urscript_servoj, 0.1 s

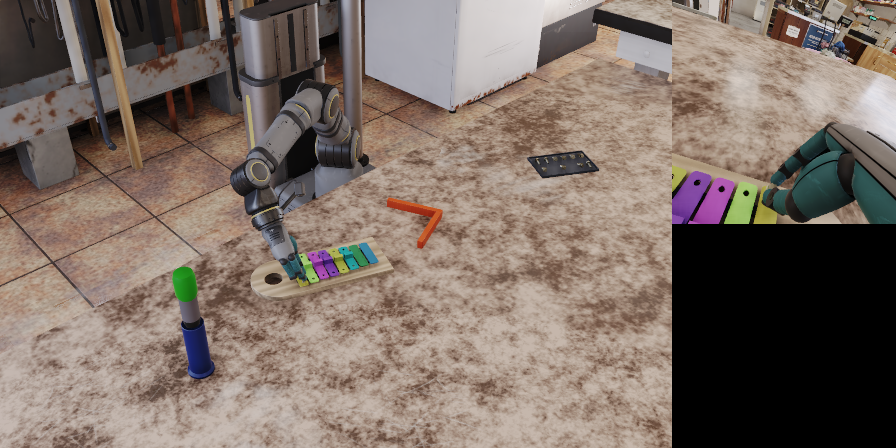R joints 53 31 -12 70 48 60 -36, 427 -406 41, 24 33 -91, 81 -58 0, 0, tips 12 30 104, 13 47 105, 5 36 60. Torso joints 261. Base. Camera 1356 -1071 967, -63 52 -58, 65 76 -3
servoj([0.9263, 0.5439, -0.2121, 1.2136, 0.8306, 1.0546, -0.6285])
rq_move(255)
set_thumb([0.012, 0.030, 0.104])
set_index([0.013, 0.047, 0.105])
set_middle([0.005, 0.036, 0.060])
set_torso([0.261])
set_base([0.000, 0.000, 0.0000])

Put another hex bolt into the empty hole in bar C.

servoj([0.9923, 0.5927, -0.1798, 1.1743, 0.9194, 1.1224, -0.6347])
set_thumb([0.013, 0.032, 0.104])
set_index([0.014, 0.046, 0.106])
set_middle([0.005, 0.036, 0.061])
set_base([0.000, 0.000, -0.0001])
